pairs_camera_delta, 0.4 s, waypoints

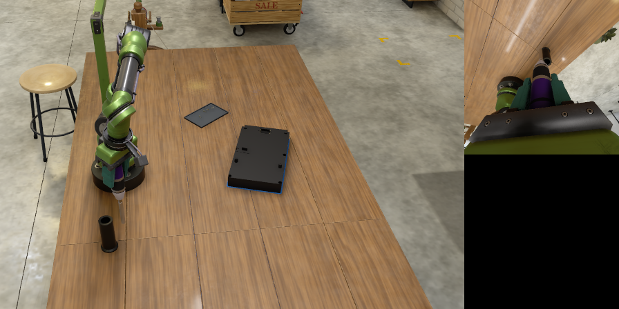R -293 55 1344, -19 69 70, -54 51 -66, 38. Camera 1902, 3 -79 -61

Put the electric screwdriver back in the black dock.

position x=-43 y=-10 z=+10 rotation rx=-0.2 ry=+2.6 rz=+2.2 grip=-38
